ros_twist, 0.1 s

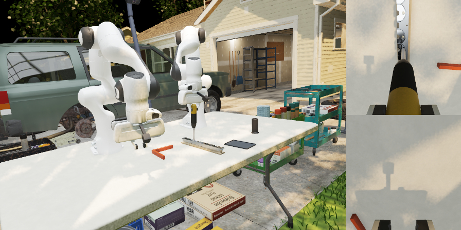R 570 -432 160, -13 4 -99, -26 -97 0, 24. L 383 37 216, -3 -6 -100, 0 -100 6, 33. Camera 1389 -882 447, -78 60 -19, 62 78 -8

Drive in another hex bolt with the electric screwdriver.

right_twist: {linear: {x: 0.000, y: 0.000, z: 0.000}, angular: {x: 0.00, y: 0.00, z: 0.00}}
right_gripper: {position: 0.024}
left_twist: {linear: {x: -0.007, y: 0.004, z: -0.010}, angular: {x: 0.00, y: 0.00, z: 0.00}}
left_gripper: {position: 0.000}
